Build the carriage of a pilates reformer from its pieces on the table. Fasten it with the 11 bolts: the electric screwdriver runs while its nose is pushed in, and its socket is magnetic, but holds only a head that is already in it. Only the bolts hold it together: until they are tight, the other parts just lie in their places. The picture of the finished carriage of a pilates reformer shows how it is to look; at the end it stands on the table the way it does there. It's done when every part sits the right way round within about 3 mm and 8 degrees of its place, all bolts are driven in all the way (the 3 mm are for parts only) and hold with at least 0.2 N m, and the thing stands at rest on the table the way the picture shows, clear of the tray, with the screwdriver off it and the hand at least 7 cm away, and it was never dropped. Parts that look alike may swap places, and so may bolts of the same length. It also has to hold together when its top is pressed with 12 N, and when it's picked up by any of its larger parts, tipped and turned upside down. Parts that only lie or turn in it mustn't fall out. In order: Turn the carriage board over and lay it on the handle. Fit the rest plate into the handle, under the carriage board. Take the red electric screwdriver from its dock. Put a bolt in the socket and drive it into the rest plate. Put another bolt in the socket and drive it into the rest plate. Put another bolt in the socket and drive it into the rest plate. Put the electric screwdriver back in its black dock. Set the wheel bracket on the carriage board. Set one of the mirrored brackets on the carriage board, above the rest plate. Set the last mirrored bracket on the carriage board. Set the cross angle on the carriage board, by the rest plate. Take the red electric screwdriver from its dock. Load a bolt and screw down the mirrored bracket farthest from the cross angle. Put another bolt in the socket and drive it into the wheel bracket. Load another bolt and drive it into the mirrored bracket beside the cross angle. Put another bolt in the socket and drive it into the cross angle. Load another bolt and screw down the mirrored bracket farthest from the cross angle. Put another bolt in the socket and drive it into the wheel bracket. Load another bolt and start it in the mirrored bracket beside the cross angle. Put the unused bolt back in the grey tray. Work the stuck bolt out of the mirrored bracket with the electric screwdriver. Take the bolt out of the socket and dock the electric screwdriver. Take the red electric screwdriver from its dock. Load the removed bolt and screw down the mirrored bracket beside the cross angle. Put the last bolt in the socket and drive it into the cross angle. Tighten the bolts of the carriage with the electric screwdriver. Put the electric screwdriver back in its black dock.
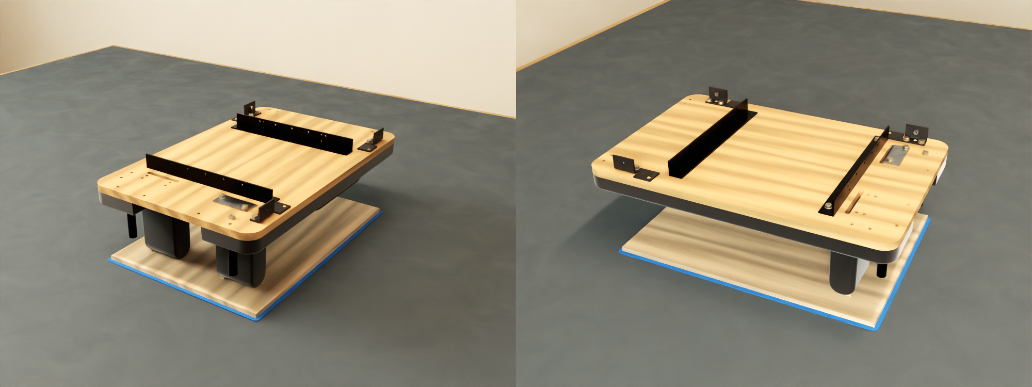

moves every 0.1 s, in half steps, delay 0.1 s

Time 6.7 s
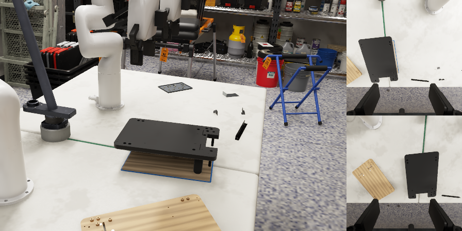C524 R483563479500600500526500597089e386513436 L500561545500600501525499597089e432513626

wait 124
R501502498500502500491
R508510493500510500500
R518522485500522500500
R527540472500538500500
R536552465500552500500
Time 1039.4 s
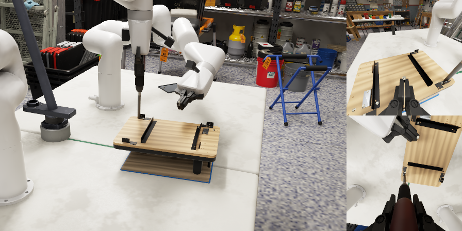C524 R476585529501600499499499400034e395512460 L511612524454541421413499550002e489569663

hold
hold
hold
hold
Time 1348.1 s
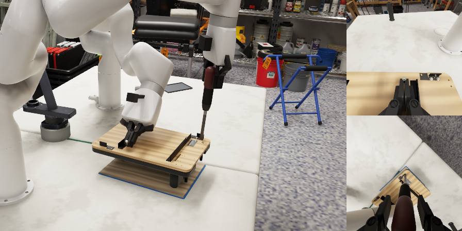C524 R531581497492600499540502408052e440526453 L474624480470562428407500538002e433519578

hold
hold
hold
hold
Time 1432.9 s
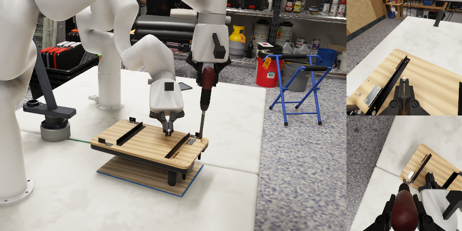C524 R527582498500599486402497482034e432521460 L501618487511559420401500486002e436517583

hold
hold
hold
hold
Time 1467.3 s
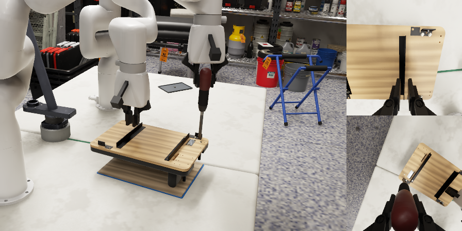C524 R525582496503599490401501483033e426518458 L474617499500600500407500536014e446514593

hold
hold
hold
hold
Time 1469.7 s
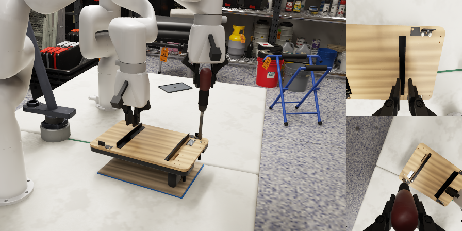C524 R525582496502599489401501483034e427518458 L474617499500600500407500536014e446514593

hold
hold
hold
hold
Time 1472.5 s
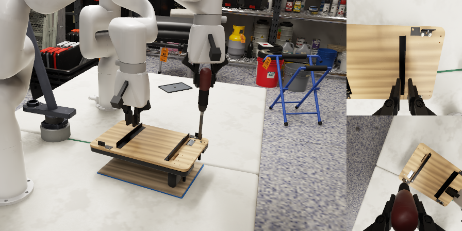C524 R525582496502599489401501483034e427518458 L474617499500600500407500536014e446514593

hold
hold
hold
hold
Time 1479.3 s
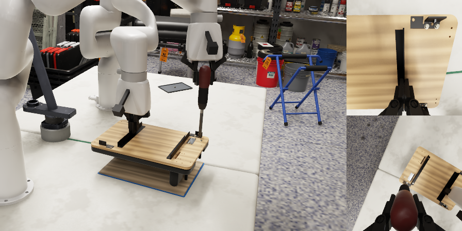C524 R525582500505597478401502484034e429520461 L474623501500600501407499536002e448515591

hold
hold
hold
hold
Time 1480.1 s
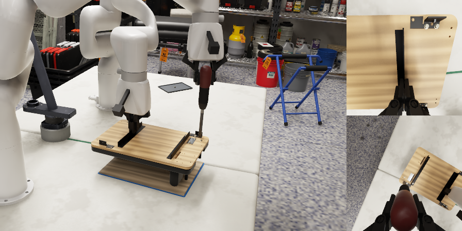C524 R525582500505597478401501484034e430520461 L474623501500600501407500536002e448515591

hold
hold
hold
hold
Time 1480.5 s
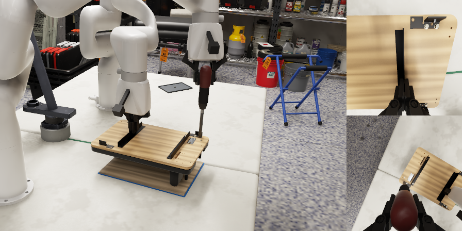C524 R525582500505597477401501484034e430520461 L474623501500600501407500536002e448515591

hold
hold
hold
hold
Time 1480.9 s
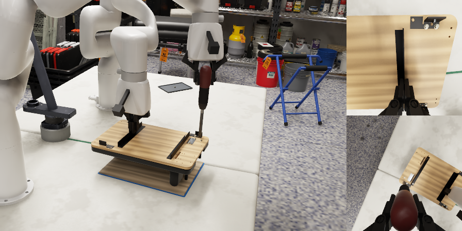C524 R525582500505597477401501484034e430520461 L474623501500600501407500536002e448515591

hold
hold
hold
hold
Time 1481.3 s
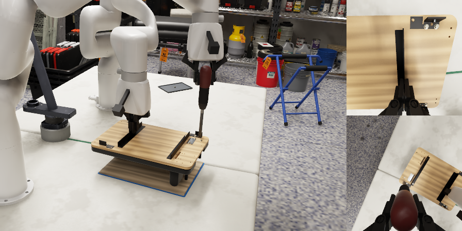C524 R525582500505597477401501484034e430520461 L474623501500600501407500536002e448515591

hold
hold
hold
hold
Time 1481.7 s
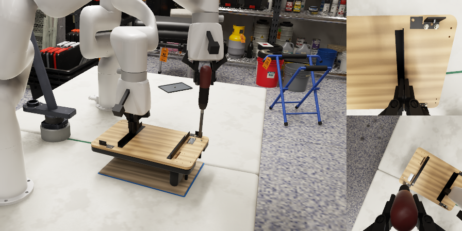C524 R525582500505597477401501484034e430520461 L474623501500600501407500536002e448515591

hold
hold
hold
hold
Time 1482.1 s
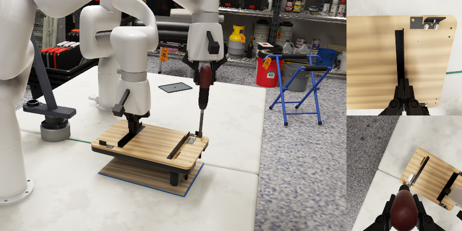C524 R525582500505597477401501484034e430520461 L474623501500600501407500536002e448515591

hold
hold
hold
hold
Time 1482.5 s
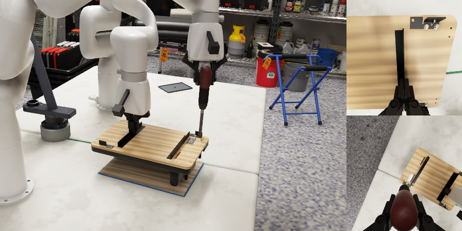C524 R525582500505597477401501484034e430520461 L474623501500600501407500536002e448515591

hold
hold
hold
hold
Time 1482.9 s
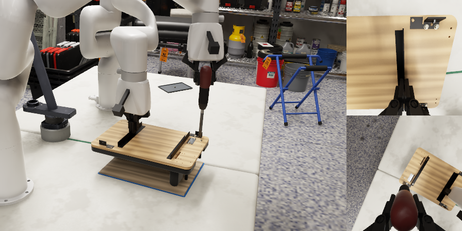C524 R525582500505597477401501484034e430520461 L474623501500600501407500536002e448515591

hold
hold
hold
hold
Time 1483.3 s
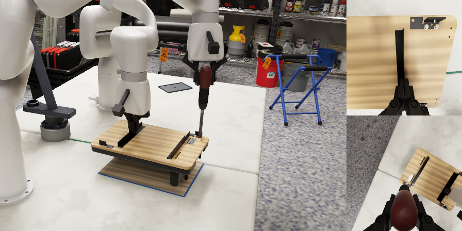C524 R525582500505597477401501484034e430520461 L474623501500600500407500536002e448515591

R492502514
hold
hold
hold
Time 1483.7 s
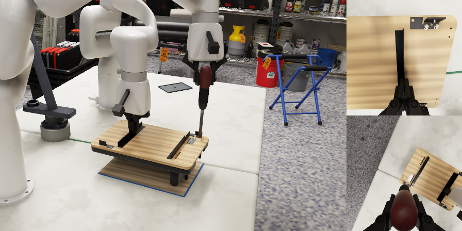C524 R525582500505597477401501484034e430520461 L474623501500600500407500536002e448515591

hold
hold
hold
hold
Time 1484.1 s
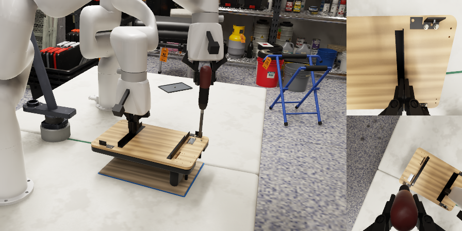C524 R525582500505597477401501484034e430520461 L474623501500600500407500536002e448515591

hold
hold
hold
hold
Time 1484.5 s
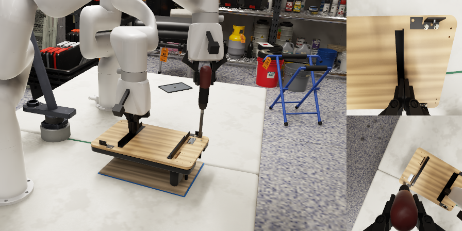C524 R525582500505597477401501484034e430520461 L474623501500600501407500536002e448515591

R493502512
R493502512
R495500509
R497500505500500500500
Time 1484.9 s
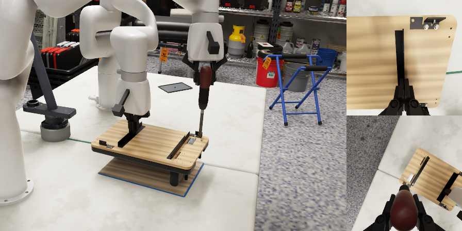C524 R525582500505597477401501484034e430520461 L474623501500600501407500536002e448515591

R499502502
R502500501
R503500499498500499500
R503500499497500498515
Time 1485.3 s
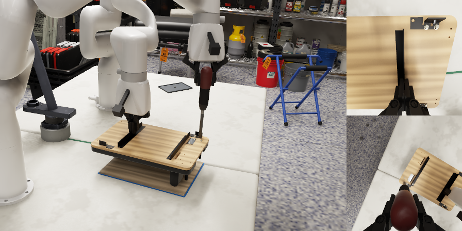C524 R525582499504597478401501484034e430521461 L474624501500600501407500536002e448515591

R501502498498500496510
hold
R499500502
R502498501
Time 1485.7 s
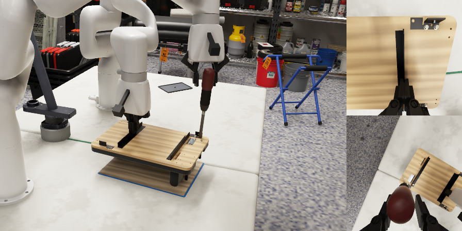C524 R525582499505597477401502484044e430520461 L474624501500600500407500536002e448515591

R501498498502502501500
R502500497506506501500
R502500497512510502500
R502498497518512505500
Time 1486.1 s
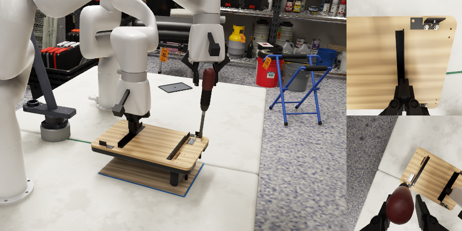C524 R526582499504598481401501488044e430520460 L474624501500600500407500536001e448515591

R500498496520514505500
R500500496521516503500
R499500497521514503500
R500498496521514503500
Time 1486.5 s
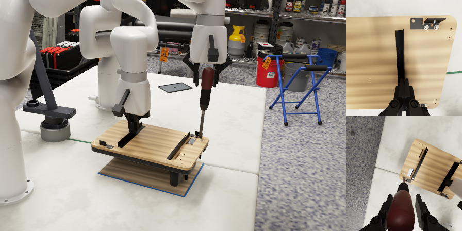C524 R526582498499600496400499498044e429519458 L474624501500600500407500536001e448515591

R501498494517512503500
R502502497513510501500
R500500500
R500500500503502499500
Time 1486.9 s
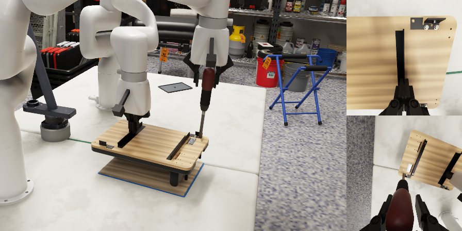C524 R526582497498600505400498505044e428519456 L474624501500600500407500536001e448515591

R499500502
R500500500500500500460
R500498500500500500460
R500498500500500500460
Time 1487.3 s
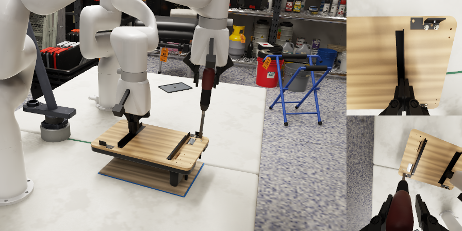C524 R526582497499600506400498505039e427519456 L474624501500600500407500536001e448515591

R500500500500500500461
hold
hold
hold
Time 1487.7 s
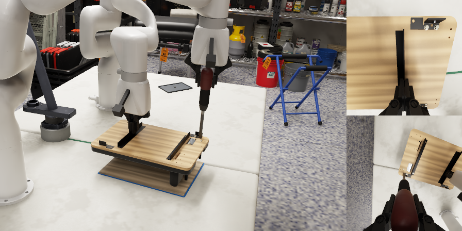C524 R526582497498600506400498505034e427519456 L474624501500600500407500536001e448515591

hold
hold
hold
hold
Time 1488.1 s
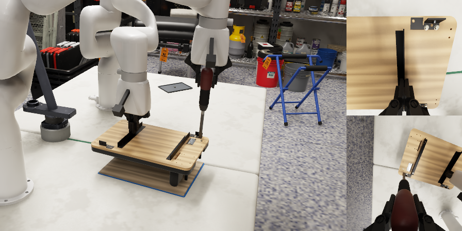C524 R526582497498600506400498505034e427519456 L474624501500600500407500536001e448515591

hold
hold
hold
hold
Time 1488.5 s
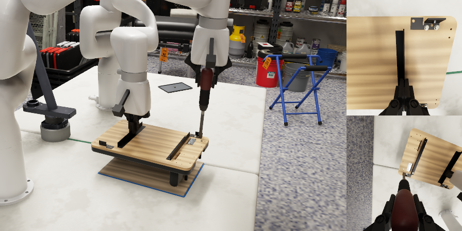C524 R526582497498600506400498505034e427519456 L474624501500600500407500536001e448515591

hold
hold
hold
hold
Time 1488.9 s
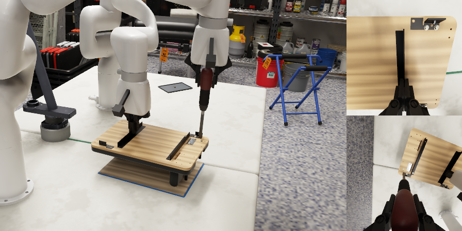C524 R526582497499600506400498505034e427519456 L474624501500600500407500536001e448515591

hold
hold
hold
hold
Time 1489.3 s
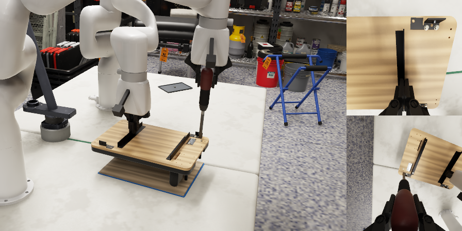C524 R526582497498600506400498506034e427519456 L474624501500600500407500536001e448515591

hold
hold
hold
hold
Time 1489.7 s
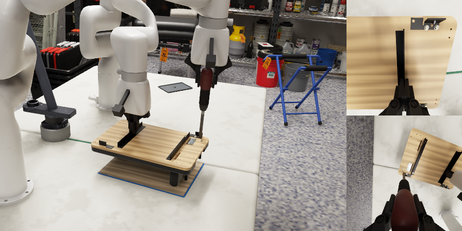C524 R526582497498600506400498505034e427519456 L474624501500600500407500536001e448515591

hold
hold
hold
hold
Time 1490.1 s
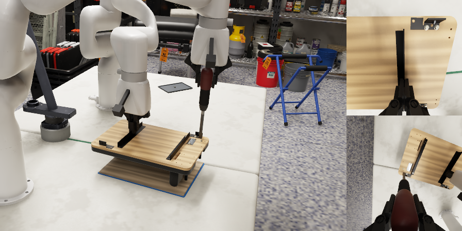C524 R526582497499600506400498505034e427519456 L474624501500600500407500536001e448515591

hold
hold
hold
hold
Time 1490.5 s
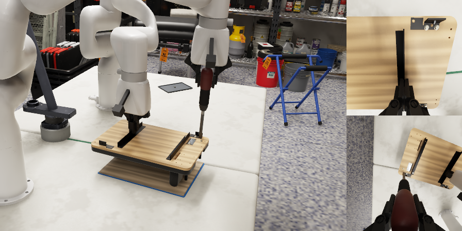C524 R526582497498600507400498505034e427519456 L474624501500600500407500536001e448515591

hold
hold
hold
R500500500497500501500
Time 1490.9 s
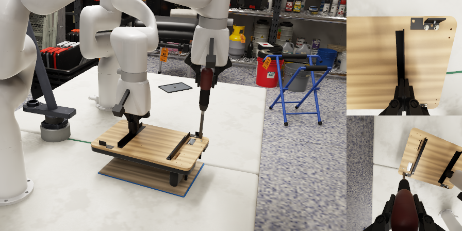C524 R526582497499600507400498505034e427519456 L474624501500600500407500536001e448515591

hold
hold
hold
hold
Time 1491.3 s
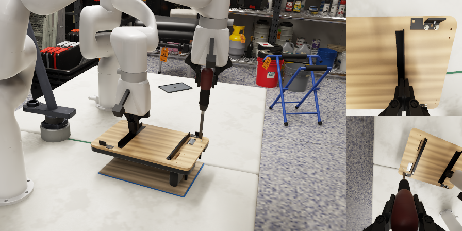C524 R526582497498600507400498505034e427519456 L474624501500600500407500536001e448515591

hold
hold
hold
hold
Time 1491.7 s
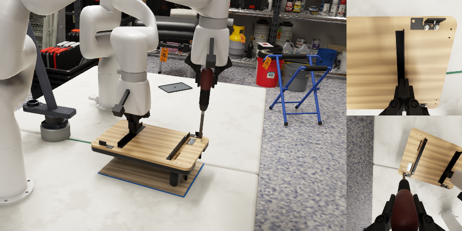C524 R526582497498600506400498505034e427519456 L474624501500600500407500536001e448515591

hold
hold
hold
hold
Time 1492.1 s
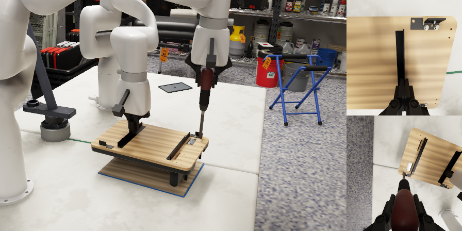C524 R526582497498600507400498505034e427519456 L474624501500600500407500536001e448515591

hold
hold
hold
hold
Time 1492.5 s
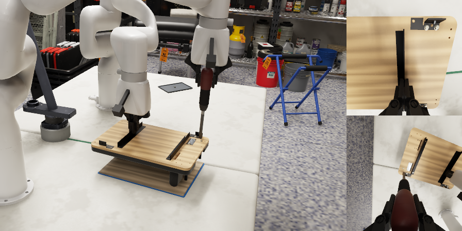C524 R526582497498600507400498505034e428519456 L474624501500600500407500536001e448515591

hold
hold
hold
hold
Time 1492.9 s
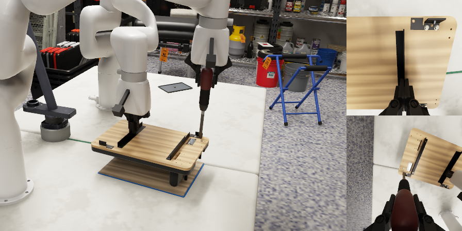C524 R526582497498600507400498505034e427519456 L474624501500600500407500536001e448515591

hold
hold
hold
hold
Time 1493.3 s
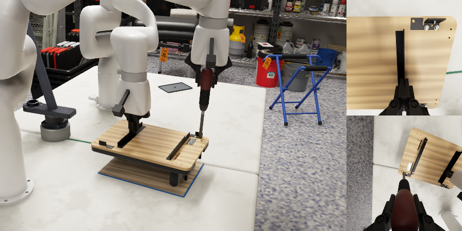C524 R526582497499600506400498505034e427519456 L474624501500600500407500536001e448515591

hold
hold
hold
hold
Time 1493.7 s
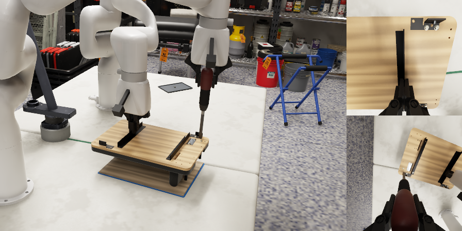C524 R526582497499600506400498505034e427519456 L474624501500600500407500536001e448515591

hold
hold
hold
hold
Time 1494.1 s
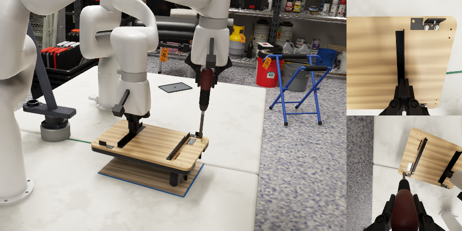C524 R526582497499600506400498505034e427519456 L474624501500600500407500536001e448515591

hold
R499502497
hold
hold
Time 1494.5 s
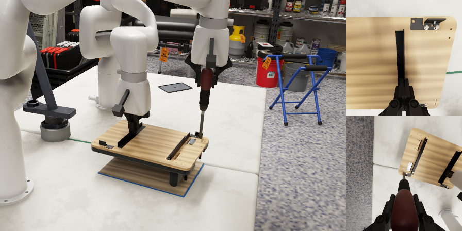C524 R526582497499600506400498505034e427519456 L474624501500600500407500536001e448515591

hold
hold
hold
hold
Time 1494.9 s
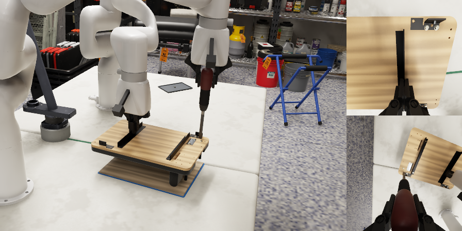C524 R526582497499600507400498505034e427519456 L474624501500600500407500536001e448515591

hold
R503500499
R510500499499500506500 L498500499
R517500498499500511500
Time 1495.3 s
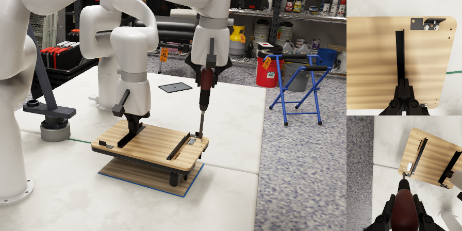C524 R528582497495600507400495505034e429520456 L474624501500600500407500536001e448515591

R520500497500500512500 L498502499
R519500499499500511500
R520502497499500511500 L496504500
R517502498500500509500
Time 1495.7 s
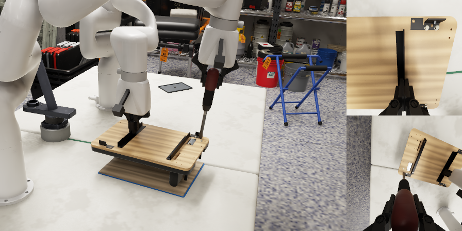C524 R531582497488599506401488505034e438525457 L474623501500600500407500536001e448515591

hold
R508500498
hold
hold
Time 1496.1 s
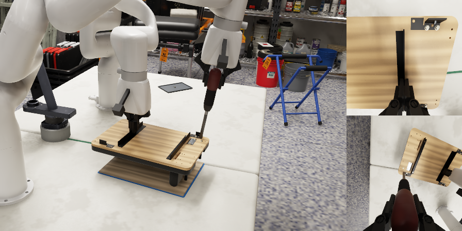C524 R532582497487599507401487506034e440526457 L475623501500600500407500536001e448515592

hold
hold
hold
hold
